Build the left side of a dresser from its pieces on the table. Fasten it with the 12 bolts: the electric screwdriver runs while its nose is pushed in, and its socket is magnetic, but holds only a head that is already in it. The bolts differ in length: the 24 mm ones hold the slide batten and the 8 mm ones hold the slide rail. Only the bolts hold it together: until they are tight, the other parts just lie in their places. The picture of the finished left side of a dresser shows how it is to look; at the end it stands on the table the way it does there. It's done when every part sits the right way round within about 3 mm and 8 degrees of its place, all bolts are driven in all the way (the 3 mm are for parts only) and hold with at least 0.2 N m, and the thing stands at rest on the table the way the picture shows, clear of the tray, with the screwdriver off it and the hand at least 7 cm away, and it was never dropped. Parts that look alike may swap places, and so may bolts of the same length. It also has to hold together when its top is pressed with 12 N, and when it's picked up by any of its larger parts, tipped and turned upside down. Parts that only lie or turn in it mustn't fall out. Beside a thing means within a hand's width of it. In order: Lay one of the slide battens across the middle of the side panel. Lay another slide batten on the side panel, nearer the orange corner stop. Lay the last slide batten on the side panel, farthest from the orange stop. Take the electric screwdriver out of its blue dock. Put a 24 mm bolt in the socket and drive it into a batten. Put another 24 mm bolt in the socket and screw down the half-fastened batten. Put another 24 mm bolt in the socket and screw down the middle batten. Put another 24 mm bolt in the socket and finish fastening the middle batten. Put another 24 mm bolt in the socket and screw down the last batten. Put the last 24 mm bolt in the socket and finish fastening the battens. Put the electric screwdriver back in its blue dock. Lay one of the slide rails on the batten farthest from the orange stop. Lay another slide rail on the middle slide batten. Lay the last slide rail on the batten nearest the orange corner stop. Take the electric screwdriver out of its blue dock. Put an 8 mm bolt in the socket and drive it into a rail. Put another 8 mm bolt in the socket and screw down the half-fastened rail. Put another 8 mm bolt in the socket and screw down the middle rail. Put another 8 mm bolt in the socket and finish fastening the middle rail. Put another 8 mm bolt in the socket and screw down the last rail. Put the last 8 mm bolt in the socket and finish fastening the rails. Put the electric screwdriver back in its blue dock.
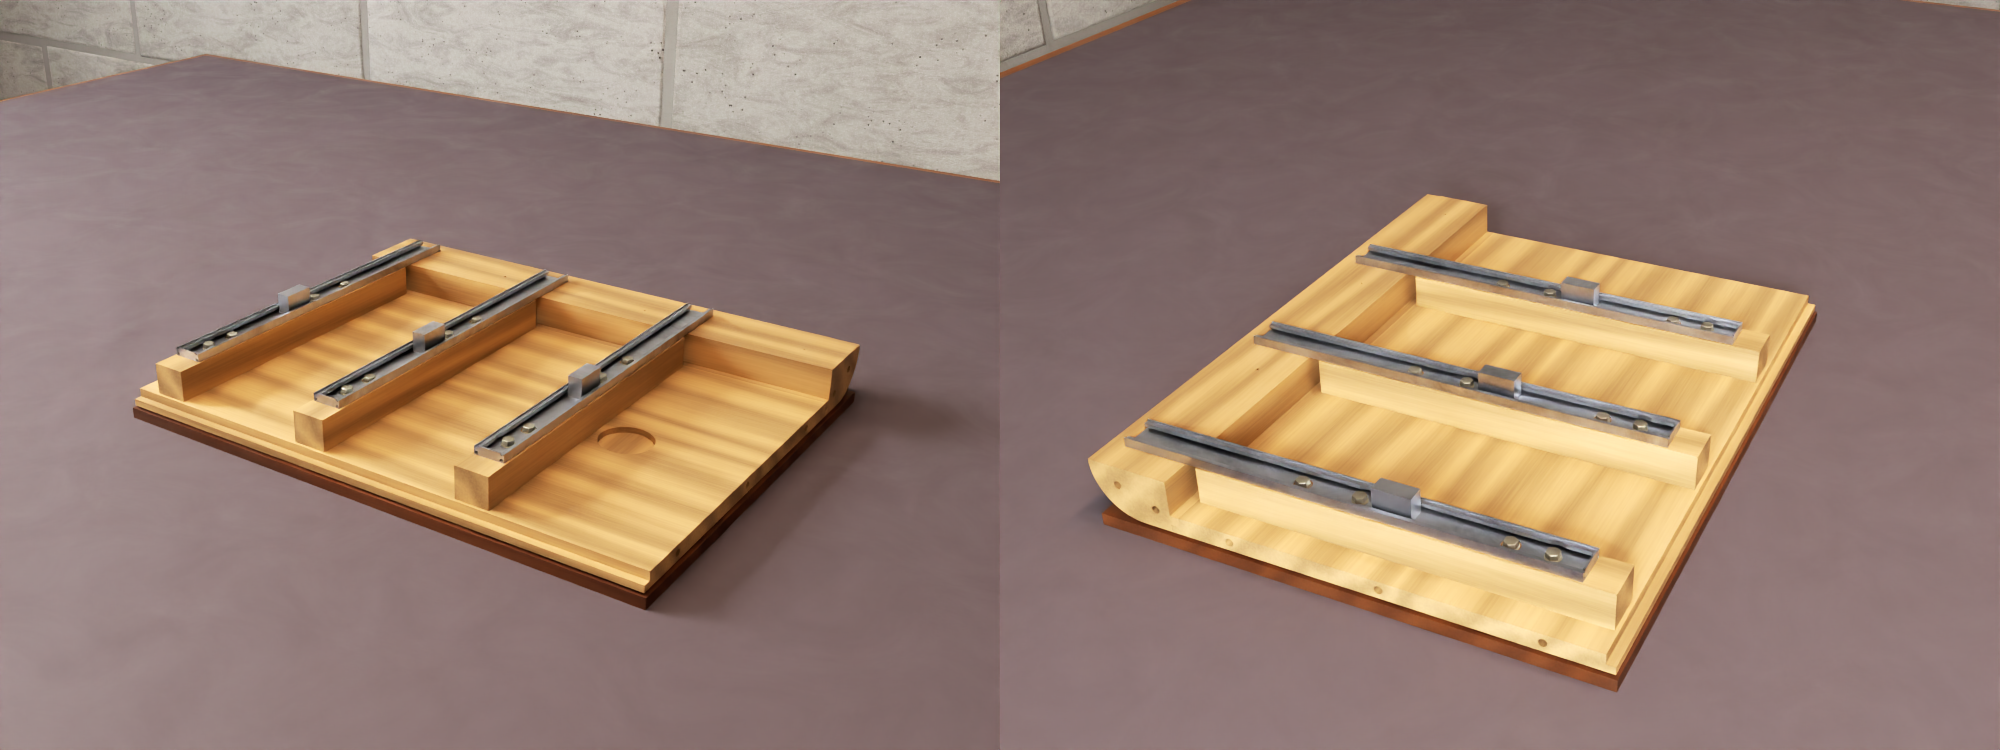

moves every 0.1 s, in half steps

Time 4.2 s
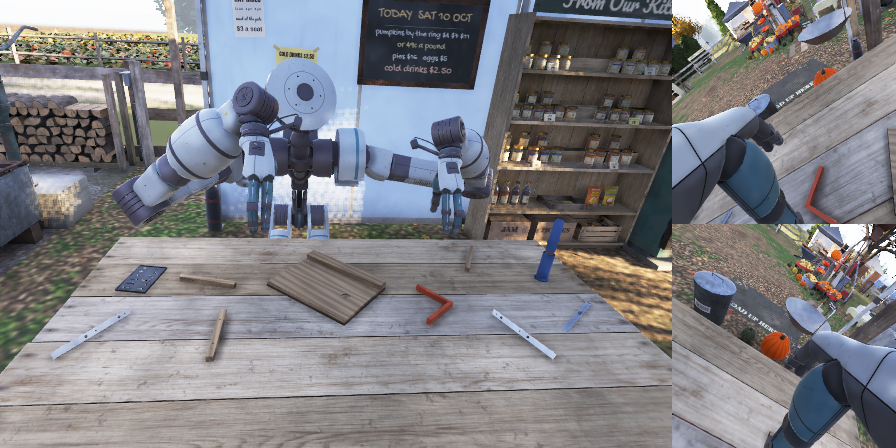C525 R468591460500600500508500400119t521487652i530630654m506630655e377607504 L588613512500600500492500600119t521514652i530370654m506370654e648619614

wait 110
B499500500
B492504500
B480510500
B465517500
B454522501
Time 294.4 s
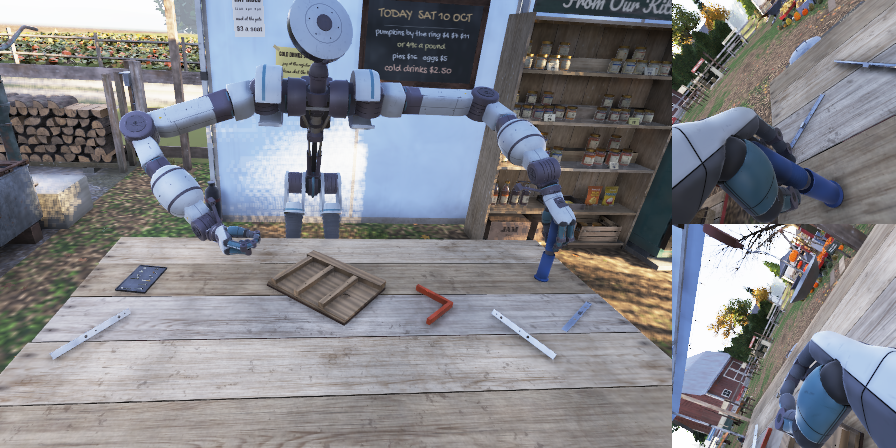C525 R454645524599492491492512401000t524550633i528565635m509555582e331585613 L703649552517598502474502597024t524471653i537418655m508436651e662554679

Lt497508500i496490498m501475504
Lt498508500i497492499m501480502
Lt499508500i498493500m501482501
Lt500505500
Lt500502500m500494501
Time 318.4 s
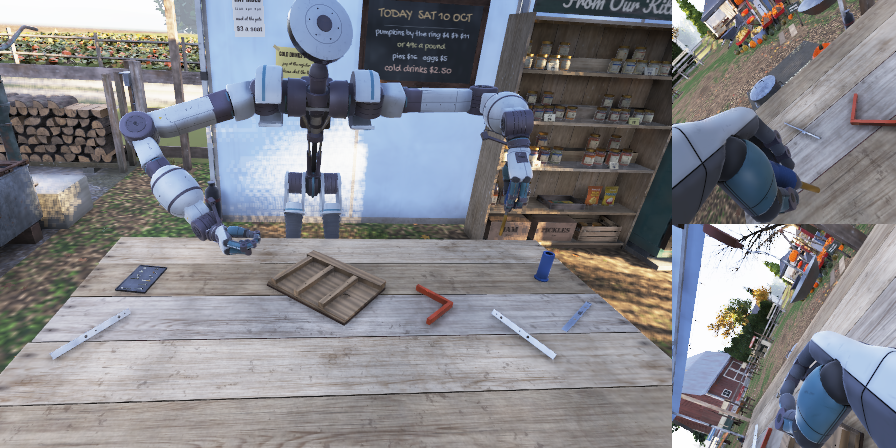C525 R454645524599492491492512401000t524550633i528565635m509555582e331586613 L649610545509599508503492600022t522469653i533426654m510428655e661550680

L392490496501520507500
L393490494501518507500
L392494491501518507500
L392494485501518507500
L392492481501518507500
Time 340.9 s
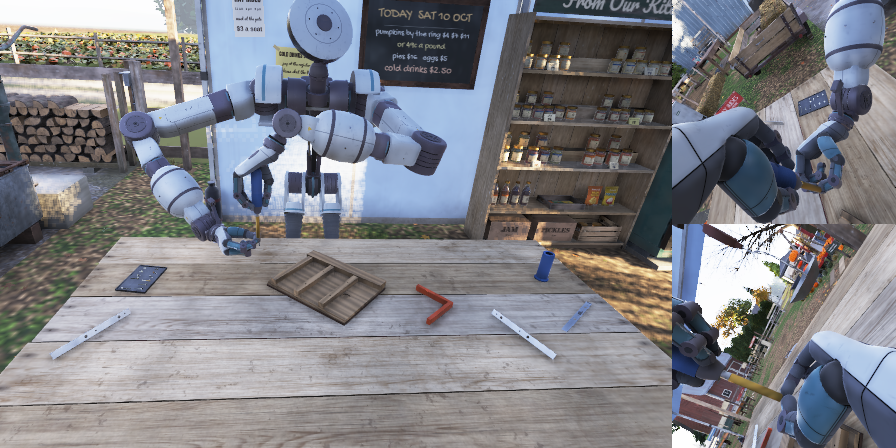C525 R453645524599492491492512401000t521549633i528566635m509554588e331586613 L451613524512599490595492530022t522470653i534427654m510429654e579577557

Rm500500501 L504496500
L505492498
L507490499
L504488500
L504486501
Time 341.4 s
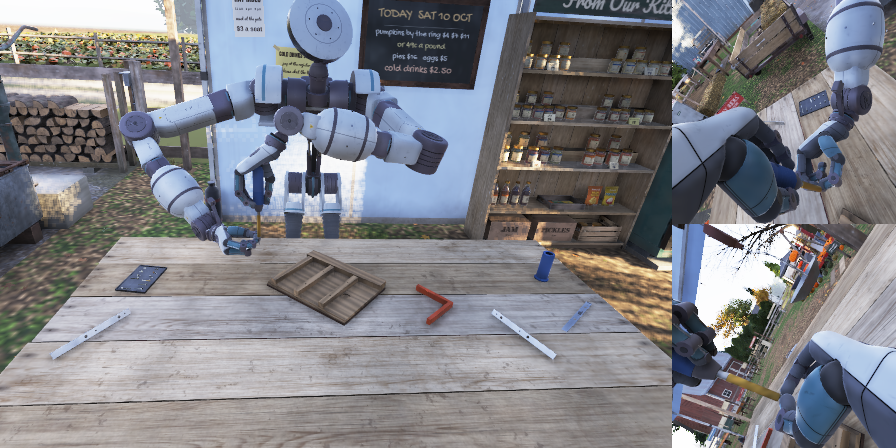C525 R454645524599492491492512401000t524549633i528566635m509554588e331586613 L452611524512599490595492530022t522470653i534427654m510428655e580577557

L501482503
L499478502
L499476502
L500474500
L500472500e499478497
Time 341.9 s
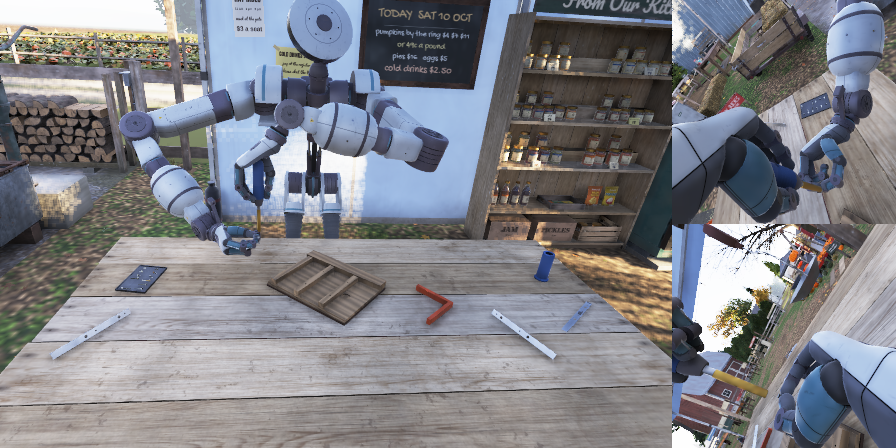C525 R453645524599492491492512401000t525549633i528566635m509554588e331586613 L452606524511599490595492530022t522470653i534427654m510428655e580574557

L498474499
Rt500501500
L499496502
hold
hold
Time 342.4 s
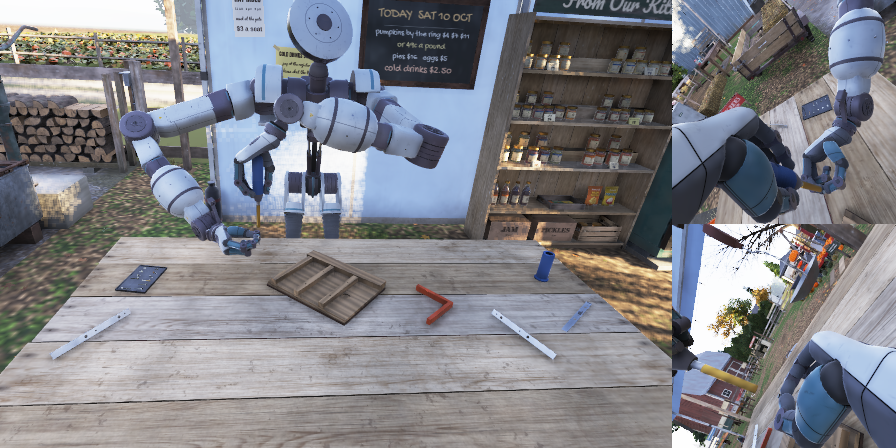C525 R454645524599492491492512401000t524549633i528566635m509554588e331585613 L452603524511599490595492530022t522470653i534427654m510428655e580572556

hold
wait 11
Rt500503499i501497499
Rm500500497
Rm500500496
Rt500503498i500497498
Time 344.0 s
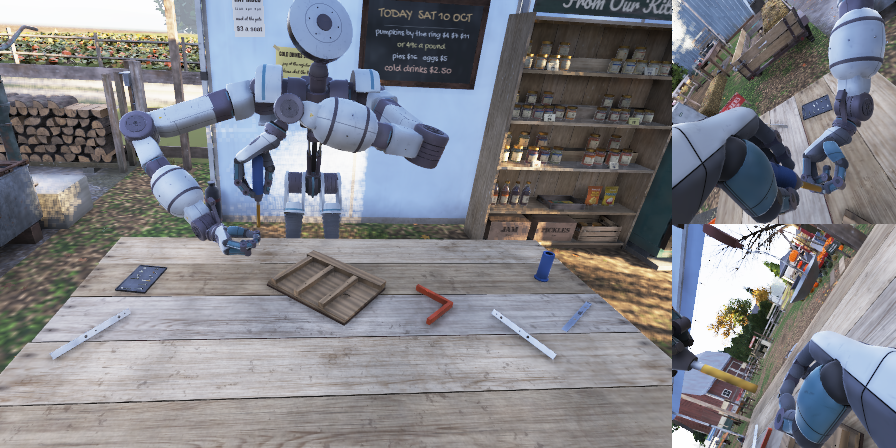C525 R454645524599492491492512401000t524549633i528565636m509554586e331585613 L452603524511599490595492530022t522470653i534427654m510428655e580572557

Rm500500497
Rm500501497
hold
hold
L500500500
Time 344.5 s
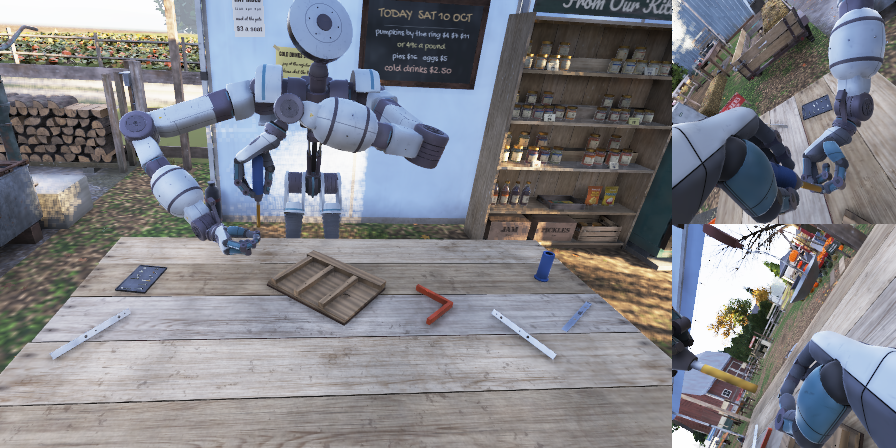C525 R454645524599492491492512401000t524549633i528565636m509555582e331585613 L452603524511599490595492530022t522470653i534427654m510428655e580572557

L498508495
L497514492t502474492
L497516492
L498512495
L499506497
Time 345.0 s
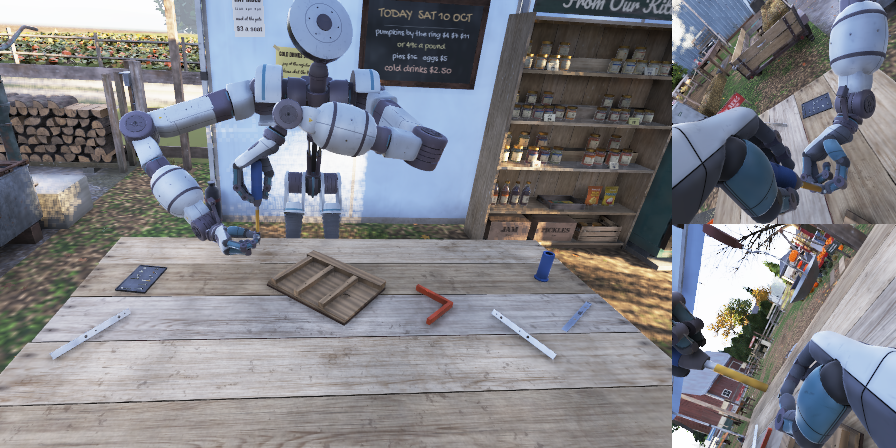C525 R454645524599492491492512401000t524549633i528565636m509555582e331585613 L451606522511599490595492530022t522470653i534427654m510428655e579574557

hold
L500498500
hold
Rt500503499
hold
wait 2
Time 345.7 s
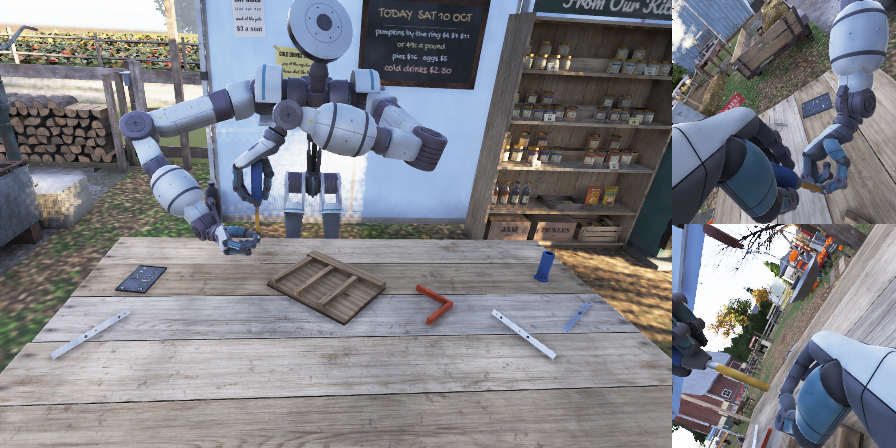C525 R454645524599492491492512401000t524550633i528565636m509555582e331585613 L451607522511599490595492530022t522470653i534427654m510428655e579574557

hold
Lt501474493
hold
hold
hold
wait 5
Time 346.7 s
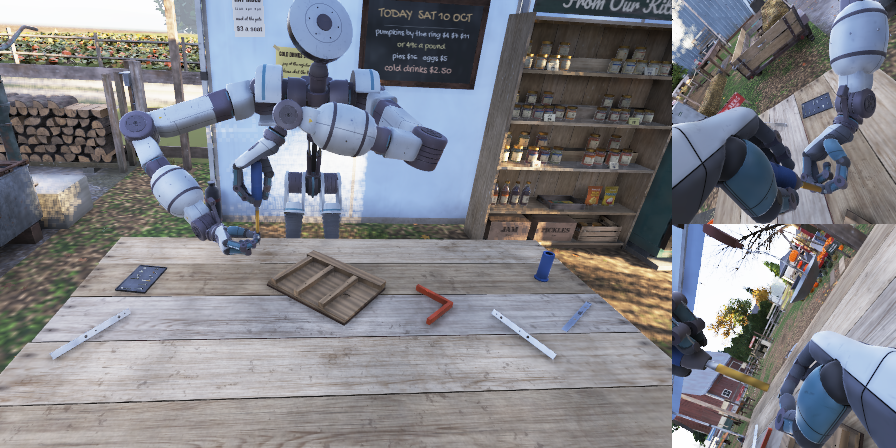C525 R454645524599492491492512401000t524550633i528565636m509555582e331585613 L451606522511599490595492530022t522470653i534427654m510428655e579574557

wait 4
L501502503
L502508505t502474493
L502512505
L503510503
L501508503
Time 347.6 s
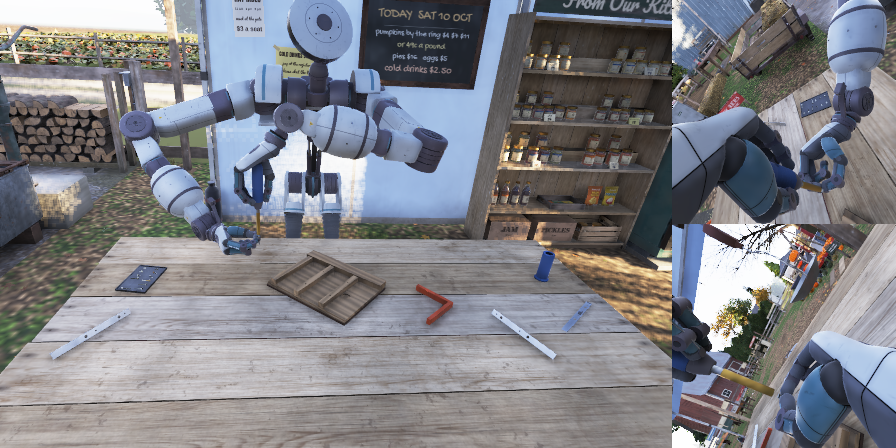C525 R454645524599492491492512401000t524550633i528565636m509555582e331585613 L452609523511599490595492530022t522470653i534427654m510428655e580575557

L502506501
L500504500
L500502500
L499502502
L499502502
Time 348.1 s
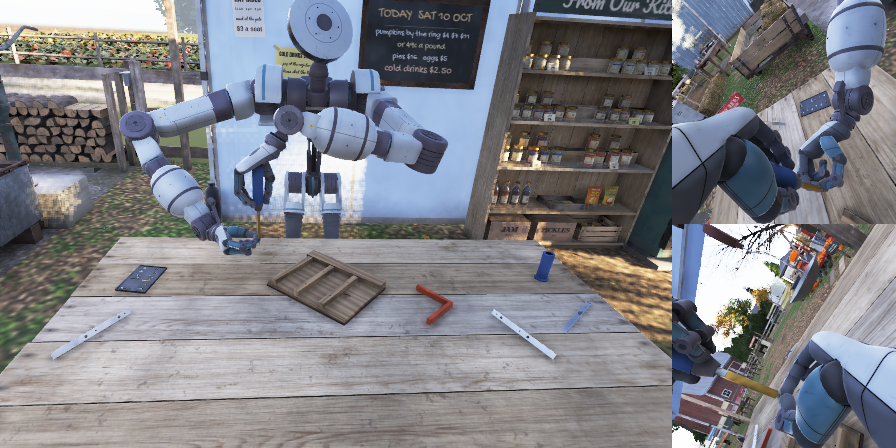C525 R454645524599492491492512401000t524550633i528565636m509555582e331585613 L452610523511599490595492530022t522470653i534427654m510428655e580576557

L500502500
L500502500
hold
L499500502
hold
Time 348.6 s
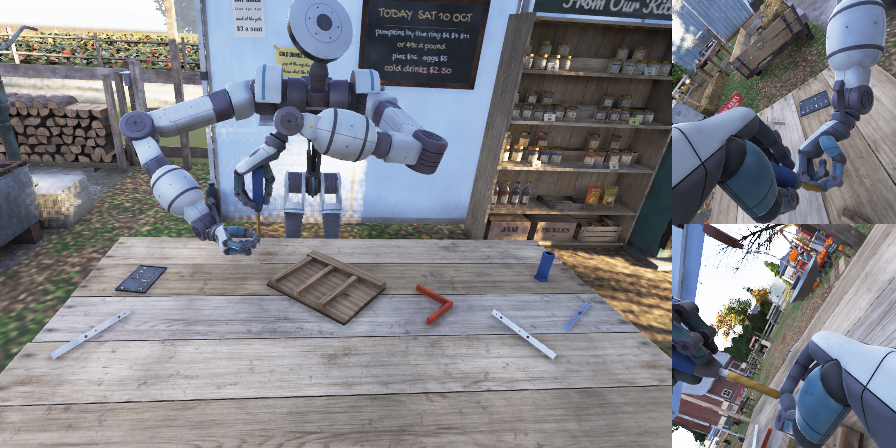C525 R454645524599492491492512401000t523550633i528565636m509555582e331585613 L452611523511599490595492530022t522470653i534427654m510428655e580577557

hold
hold
Li498513495
hold
hold
hold
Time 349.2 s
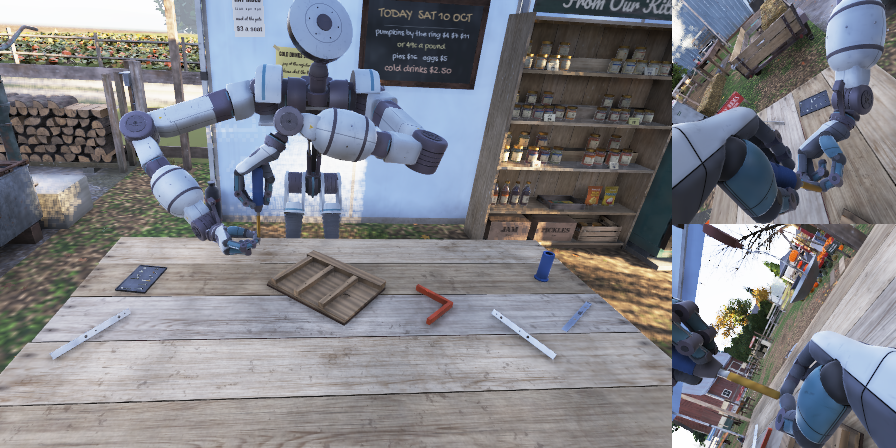C525 R453645524599492491492512401000t523550633i528565636m509555582e331585613 L452611523512599490595492530022t522470653i534427654m510428655e580577557

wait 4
Li497513495
hold
hold
Rt501503499
hold
hold
L500500500
L500502500
L498504499
L497506501
L497508501
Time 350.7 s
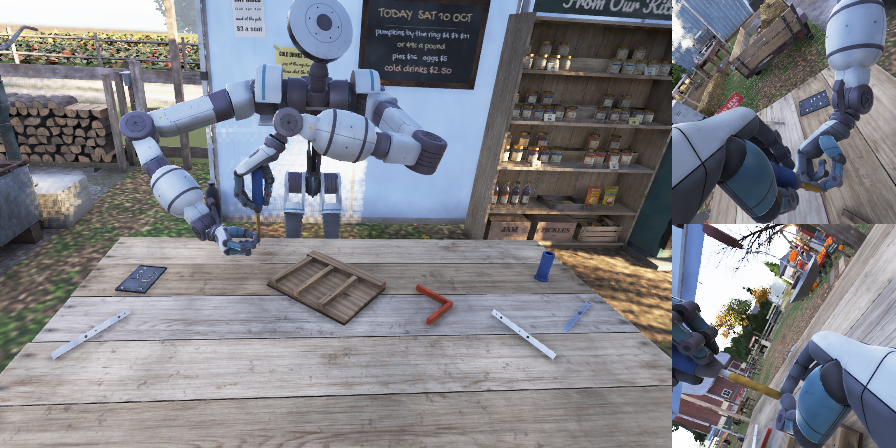C525 R453645524599492491492512401000t523550633i528566636m509555582e331585613 L451612523512599490595492530022t522470653i534427654m510429654e580577557

L497508503
R502496501 L497508501
L497508501t503473492
L500508500
hold
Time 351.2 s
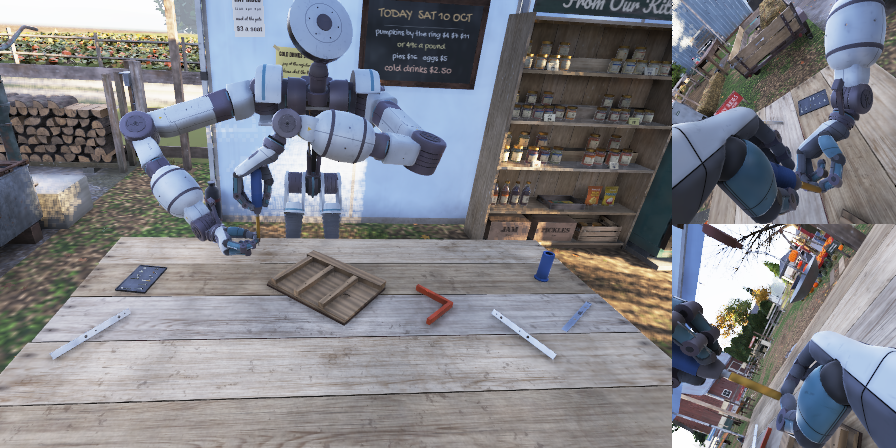C525 R453646524599492491492512401000t522550633i528566636m509555582e331585613 L451613523512599490595491529022t522470653i534427654m510429654e579577557

Rt503503499
hold
hold
hold
hold
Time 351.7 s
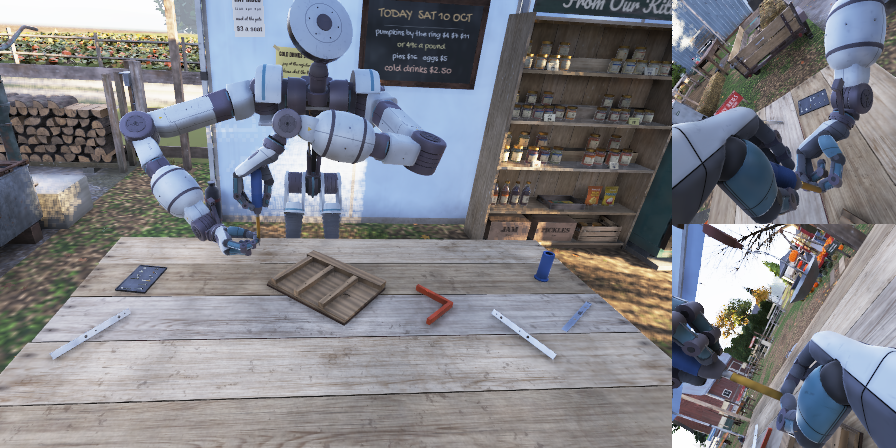C525 R453645524599492491492512401000t522550633i528566636m509555582e331585613 L451613523512599490595491530022t522470653i534427654m510429654e579577557

Rt503502499
hold
hold
Rm500500501
Rt503502499
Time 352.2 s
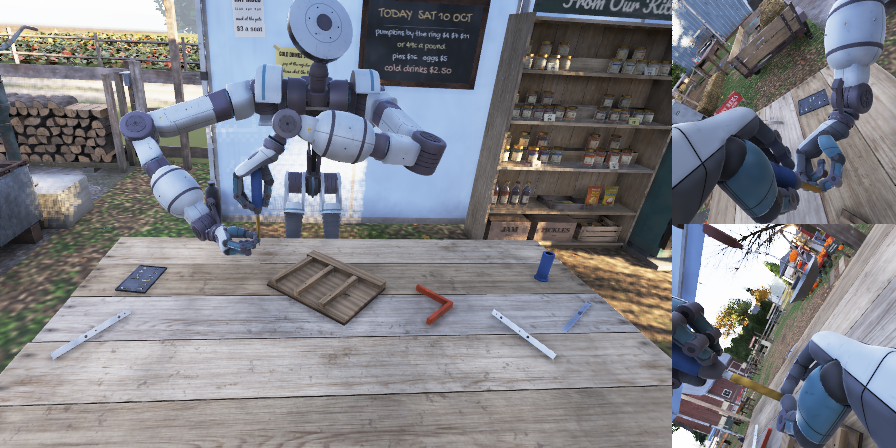C525 R453645524599492491492512401000t522549633i528566636m509555582e331585613 L451613523512599490595491530022t522470653i534427654m510429654e579577557

Ri500497499m500499503
hold
Ri500498499m500500503
Rm500500503
Rt503502500
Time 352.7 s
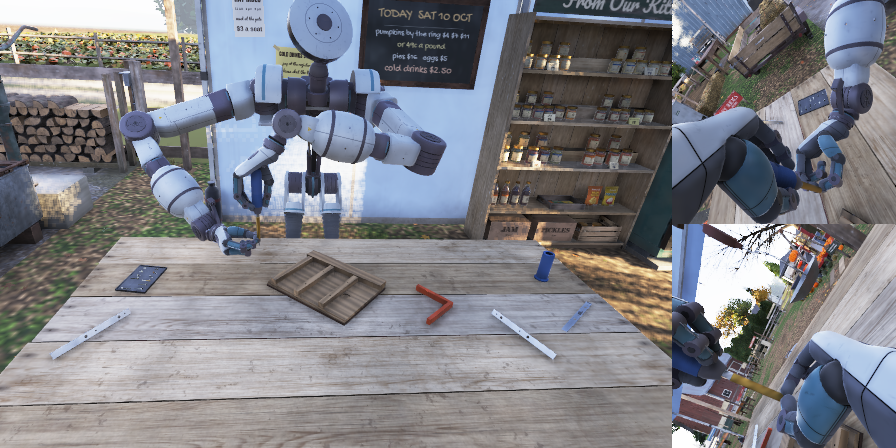C525 R453645524599492491492512401000t521549633i528566636m509554587e331585613 L451613523512599490595491529022t522470653i534427654m510429654e579577557

hold
Rm500500501 L500502500
L500500500
L501496498
Rm500500501 L503492499
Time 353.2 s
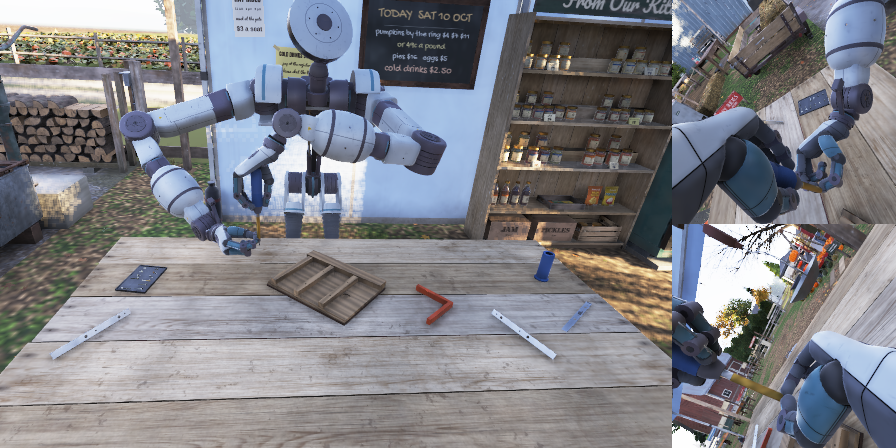C525 R453645524599492491492512401000t522549633i528566636m509554588e331585613 L451613523512599490595491529022t522470653i534427654m510429654e579577557

L504488500
L502486501
L502482501
L499480502
L499478502
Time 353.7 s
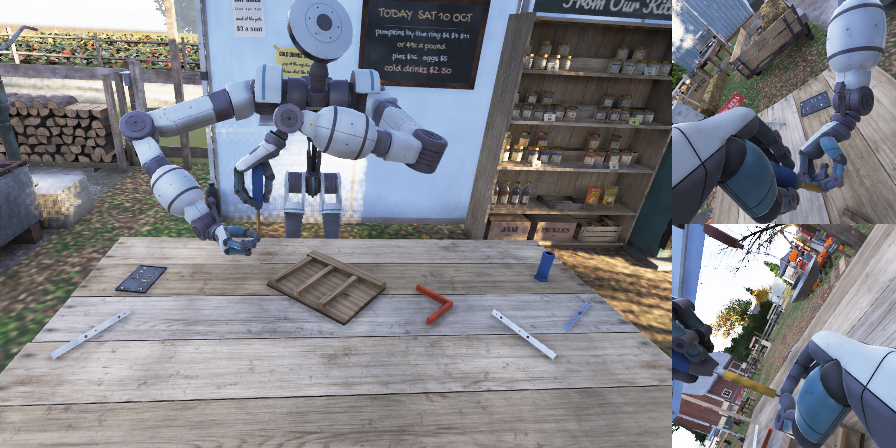C525 R454645524599492491492512401000t524550634i528566636m509554588e331585613 L452609523512599490595492530022t522470653i534427654m510429654e580576557

L499476502e500480496
L500474500
L501472498
L501478498
hold
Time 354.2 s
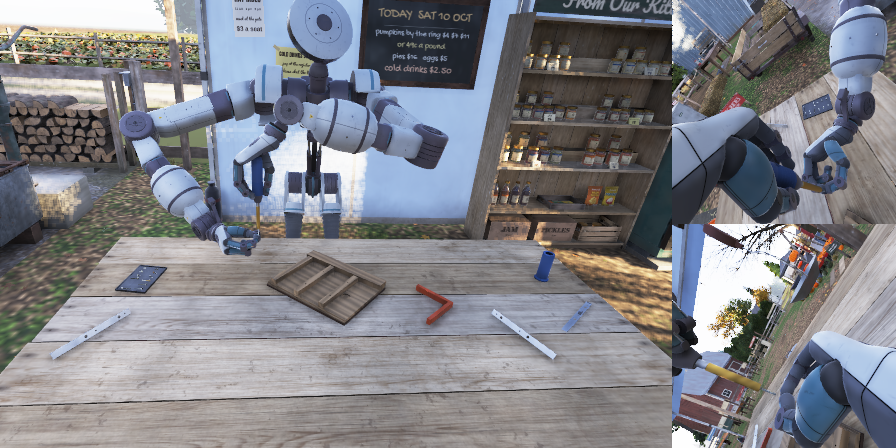C525 R454645524599492491492512401000t524550633i528565635m509554588e331585613 L452603523511599490595492530022t522470653i534427654m510429654e579572556

Ri500499500 L500496500
hold
hold
hold
Rm499500501
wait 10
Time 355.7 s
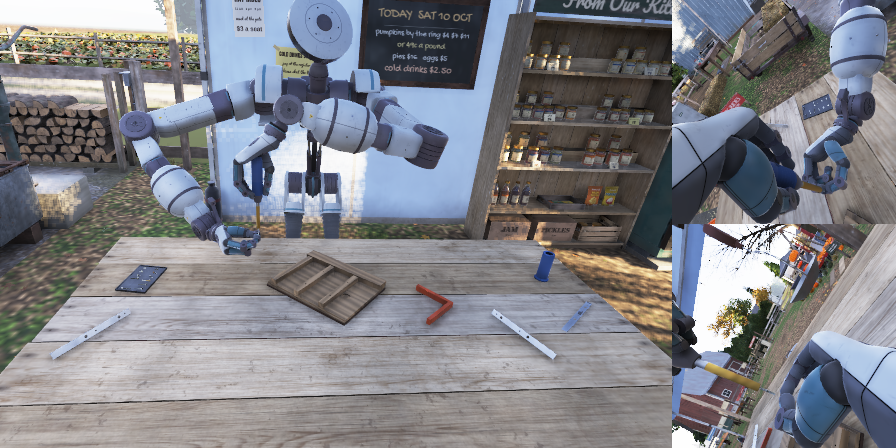C525 R454645524599492491492512401000t524550634i528565635m508554589e331585613 L452603523511599490595492530022t522470653i534427654m510429654e579572556

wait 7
Lt501474492
hold
hold
Lt501474493
hold
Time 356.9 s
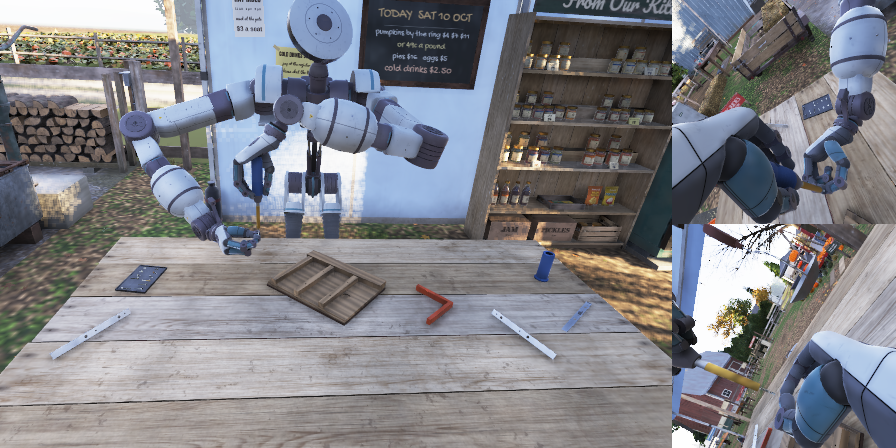C525 R454645524599492491492512401000t524550634i528565635m508554589e331585613 L452603523511599490595492530022t522470653i534427654m510429654e579572556

hold
R491502501t500500499i500500499m500500501 L503496503500498500500
R477502504t500498500i500503500m500500502 L509494506500494500500
R461508506500500504500t500496500i499506500m500500503 L516500513500488500500
R448518505504500512500t500495500i499507500 L525514523500480500500
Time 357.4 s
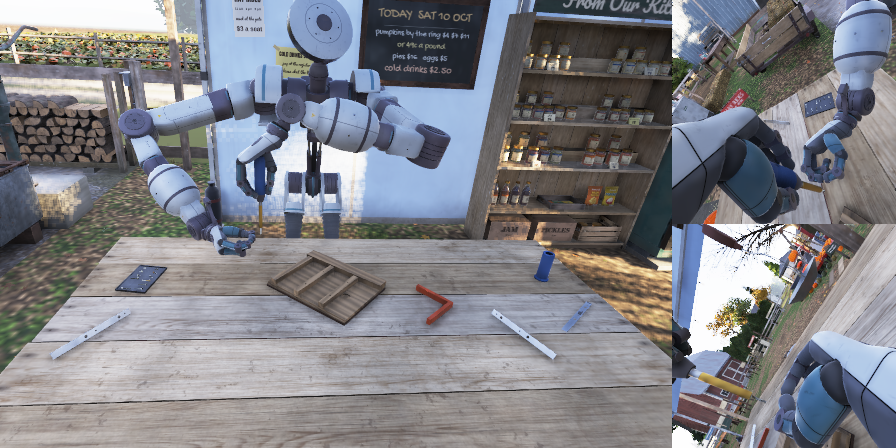C525 R448646525599494491491512401000t524548633i527569635m508554592e330584615 L454604525512599490593492535022t522470653i534427654m510429654e581572557

R445532504506500522500m500500502 L533528530499474497500
R450542502508498529500 L541536533499468497500
R455548499510498534500 L546540536501464498500
R456552497511498537500 L551542535500462500500
R449550499512498539500 L552540536500464500500
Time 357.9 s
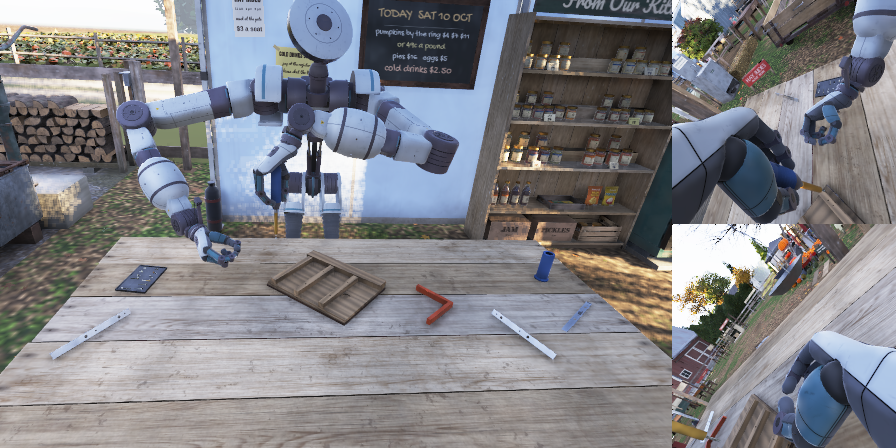C525 R435659525597522493489517402000t524545633i527572635m508554593e326578621 L465614534515599494578492562022t522470653i534427654m510429654e590577561

R442542500512500539500 L554542539499464497500e535520520
R435534502510502539500 L553544540499462497500
R431530505510502539500 L551548540501462498500
R432526503511502537500 L547546534501466498500
R438518499508504533500 L539536526501472498500
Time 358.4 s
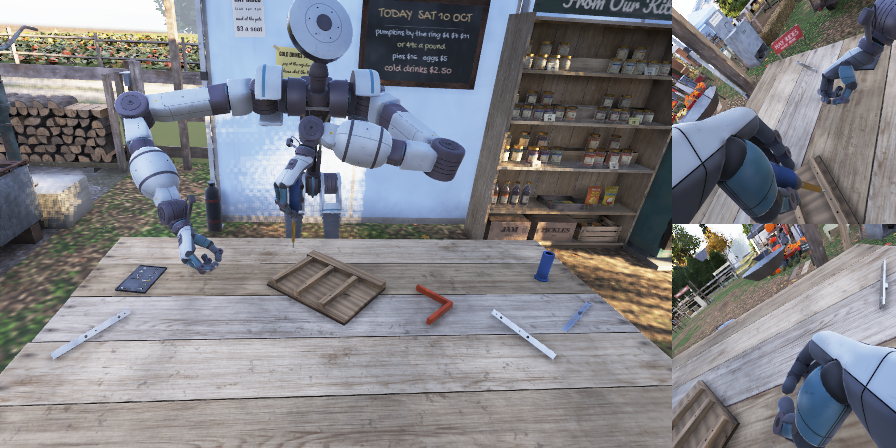C525 R418669525585552495481521404000t524545633i527572635m508554593e322571627 L478626544516599499555492583022t522470653i534427654m510429654e599585568

R441514496508504529500 L530528521501476498500e510514508
R434514499507506531500e490496535 L525530519501480496500
R419508498508506533500 L522536515499482497500
R409508502510508539500 L515536510501488498500
R409502502510508539500 L507532505
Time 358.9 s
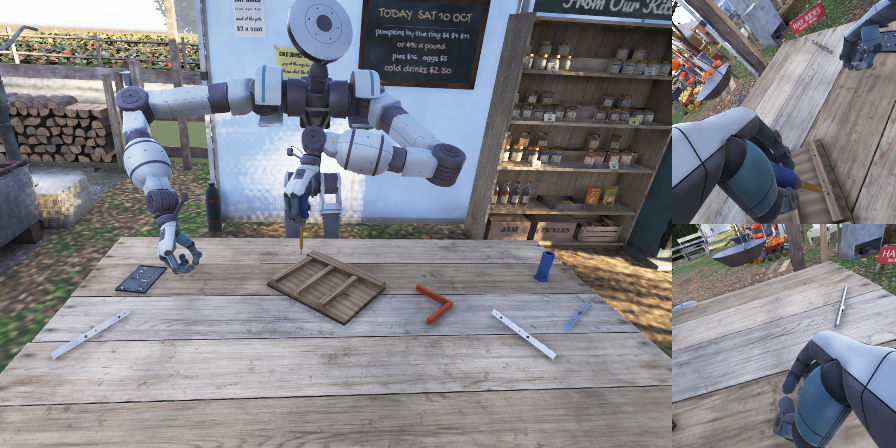C525 R400673525569573495471521407000t524545633i527572635m508554593e320567635 L484633547517599502542491590022t522470653i534427654m510429654e601590571

R412504504510510539500 L502526501
R408502500509510538500 L500520500
R406500499509510538500 L500512500
R402496502509512538500
R401496506507514537500
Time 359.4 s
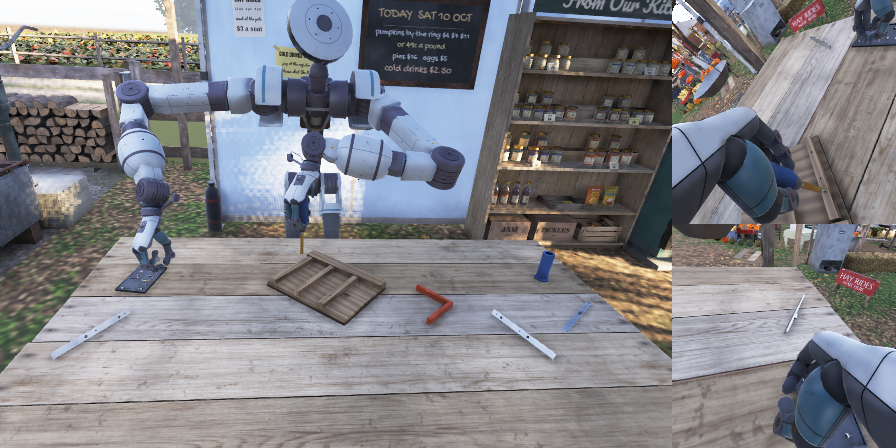C525 R372674525538592496454515412000t524545633i527572635m508554593e319563640 L484638547517598502542491590022t522470653i534427654m510429654e601593572

R400498508507512537500 L500498500
R400502508507512535500
R403500506508512533500
R418506506506510528500
R439518506504508523500
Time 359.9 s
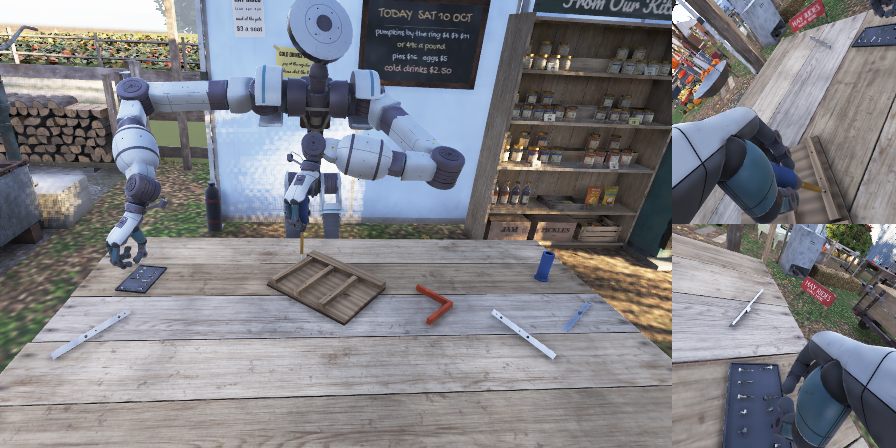C525 R347674527511599499443506418000t524545633i527572635m508554593e318560642 L484638547517598502542491590022t522470653i534427654m510429654e601593572

R466528504503504514500
R487530499501502507500
R499520497
R503510499
hold
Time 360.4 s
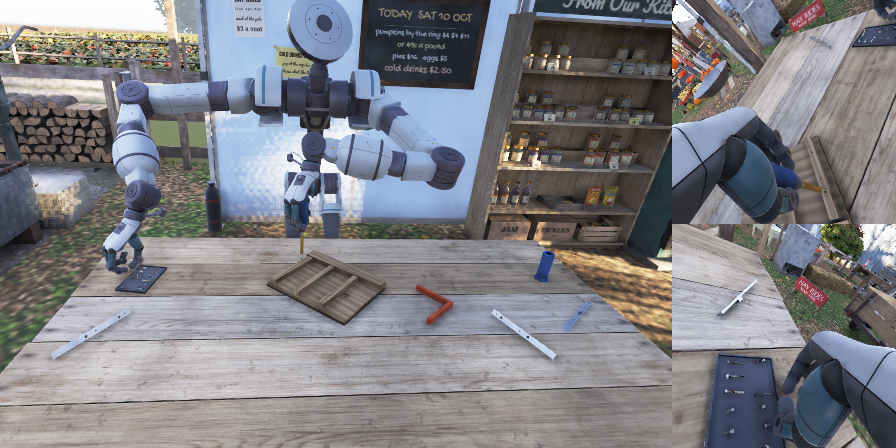C525 R344679527506600500441504419000t524545633i527572635m508554593e319563640 L484638547517598502542491590022t522470653i534427654m510429654e601593572

hold
R500500500
hold
hold
hold
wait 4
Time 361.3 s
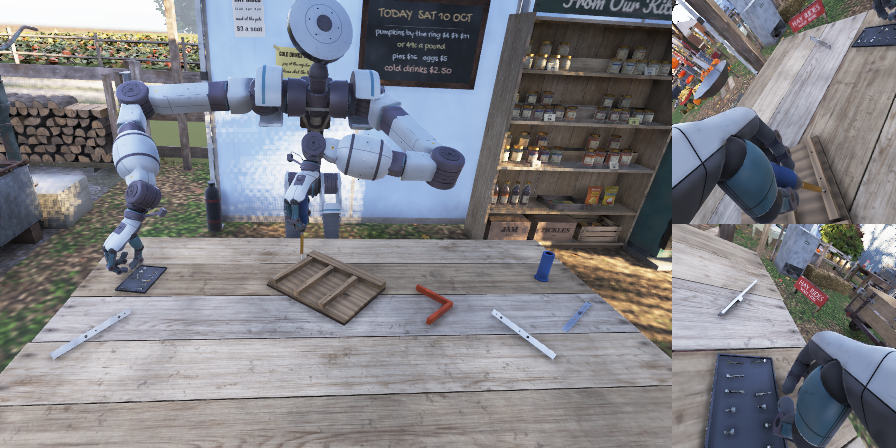C525 R344679527506600500441503419000t524545633i527572635m508554593e319563640 L484638547517598502542491590022t522470653i534427654m510429654e601593572

hold
hold
hold
Lt502473492
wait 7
L499500502498500499500
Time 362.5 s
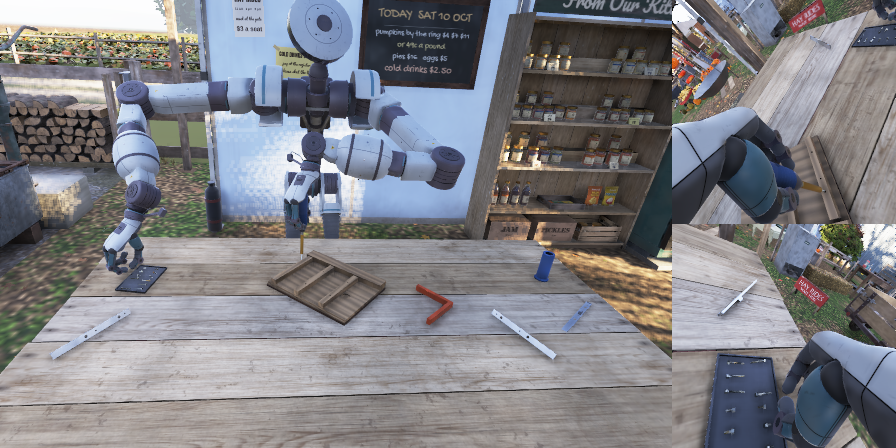C525 R344679527506600500441503419000t524545633i527572635m508554593e319563640 L484638547517598502542491590022t522470653i534427654m510429654e601593572

L501502503
L501504503
L502506501
L500506500
L500506500e501496503
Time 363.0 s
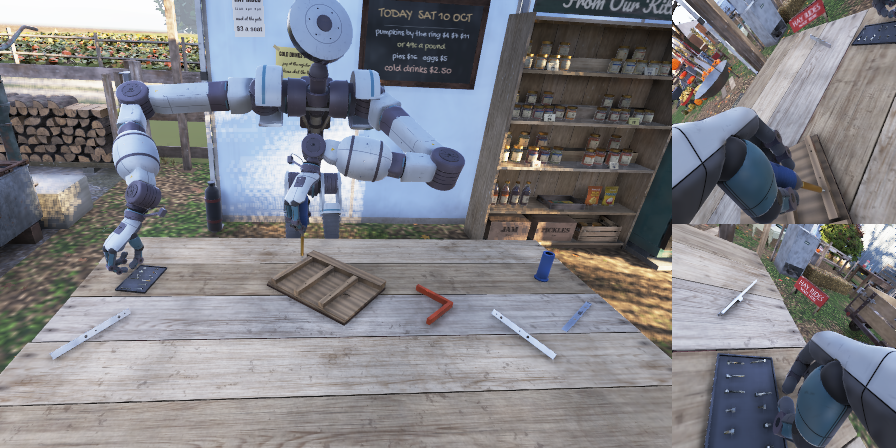C525 R344679527506600500441503419000t524545633i527572635m508554593e319563640 L484640548518598501542491591022t522470653i534427654m510429654e601594572

L500506500
L500506500
L502506501
L503500499
hold
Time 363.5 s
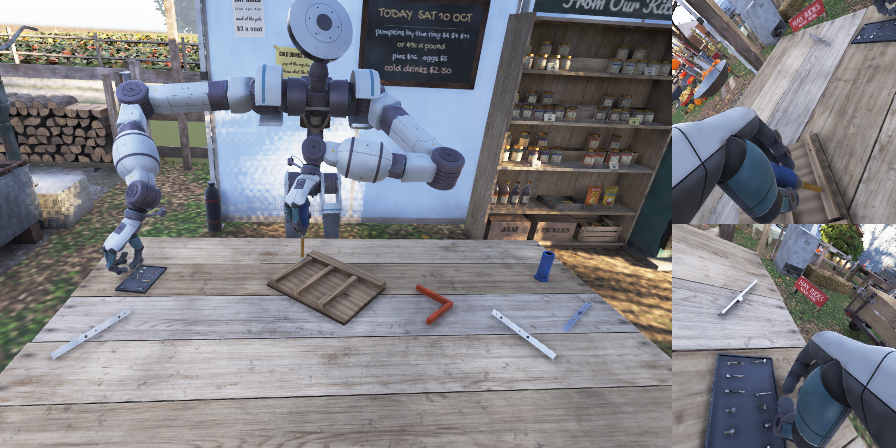C525 R344680527506600500441503419000t524545633i527572635m508554593e319563640 L485642547518598501542491591022t522470653i534427654m510429654e602594573

hold
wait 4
L500500500
L497506501
L497508501
L500508500
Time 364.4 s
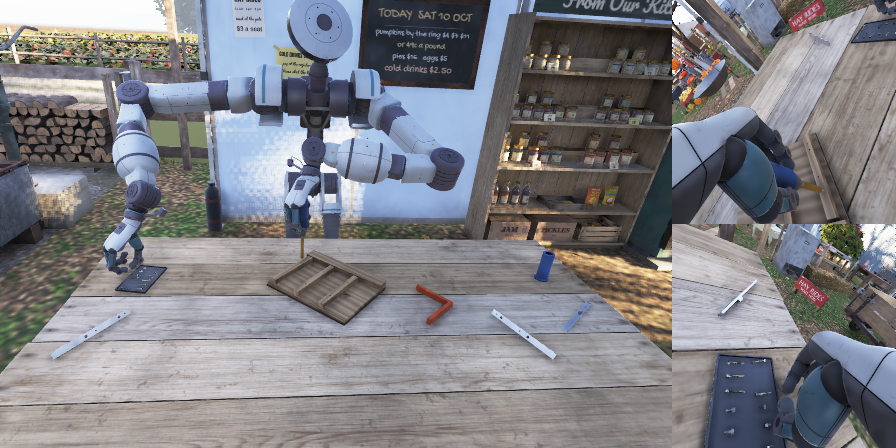C525 R344680527506600500441503419000t524545633i527572635m508554593e319563640 L484643548518598501542491591022t522470653i534427654m510429654e602595573

L500508500
L500510500
L498508499
L499506497
hold
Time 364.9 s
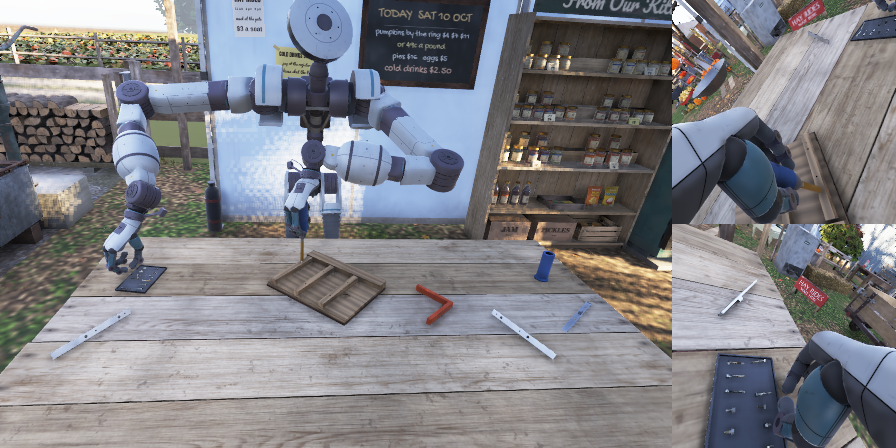C525 R344679527506600500441503419000t524545633i527572635m508554593e319563640 L484645547518598501542491591022t522470653i534427654m510429654e602596574

L502504501
hold
hold
L501504503
L499504504
